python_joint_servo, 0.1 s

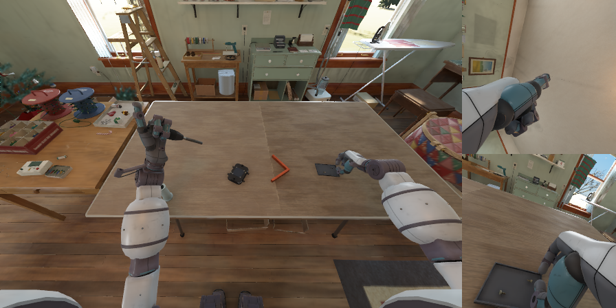R joints 14 48 2 90 44 -46 22, 655 -589 789, 16 15 -97, 94 -32 11, 4, tips 24 41 133, 27 76 135, 9 54 93. L joints 13 5 8 117 147 -55 2, 497 180 1219, -29 -64 71, -91 -4 -42, 0, tips 87 -116 98, 31 -46 91, 7 -42 81. Torso joints 522. Base. Head 0 50. Camera 161 0 1491, 64 0 -77, 0 -100 0
right.servo_j([0.250, 0.840, 0.043, 1.580, 0.762, -0.797, 0.391])
right.gripper.move(0.004)
right.move_thumb(0.024, 0.041, 0.133)
right.move_index(0.027, 0.076, 0.135)
right.move_middle(0.009, 0.054, 0.093)
left.servo_j([0.234, 0.086, 0.140, 2.036, 2.571, -0.961, 0.031])
left.gripper.move(0.000)
left.move_thumb(0.087, -0.116, 0.098)
left.move_index(0.031, -0.046, 0.091)
left.move_middle(0.007, -0.042, 0.081)
torso.move(0.522)
base.move(0.000, 0.000, 0.000)
head.move(0.000, 0.874)

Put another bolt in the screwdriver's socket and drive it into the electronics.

right.servo_j([0.253, 0.837, 0.040, 1.577, 0.760, -0.796, 0.391])
right.move_middle(0.009, 0.054, 0.092)
left.servo_j([0.236, 0.087, 0.140, 2.036, 2.570, -0.963, 0.029])
left.move_thumb(0.083, -0.118, 0.098)
left.move_index(0.032, -0.047, 0.087)
left.move_middle(0.007, -0.044, 0.077)
head.move(0.002, 0.876)
